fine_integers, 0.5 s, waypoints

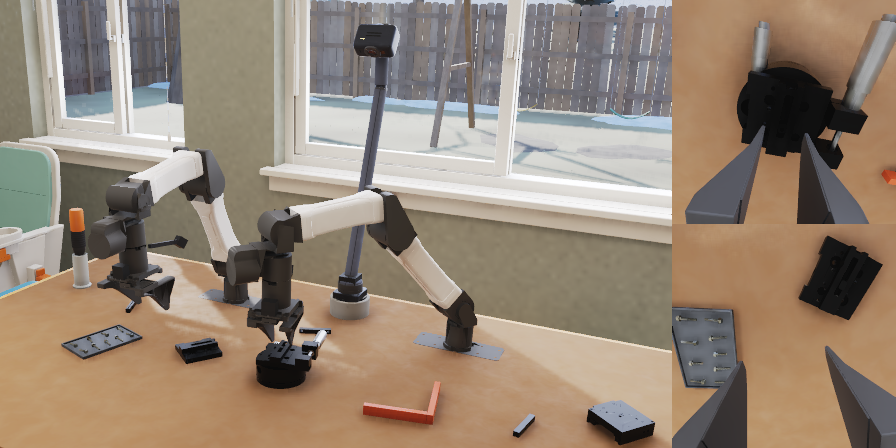R 397 -296 118, -2 3 -100, 4 100 3, 75. L 373 12 90, 2 -1 -100, -20 98 -2, 36. Camera 1555 667 728, -87 -40 -28, -42 91 2
39714,-29571,11808,-642,-31175,-470,7500,37308,1159,8993,-3065,31070,-239,3607

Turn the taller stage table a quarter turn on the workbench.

39714,-29570,11807,-641,-31175,-470,7500,37280,860,6826,-3070,31181,-74,3607
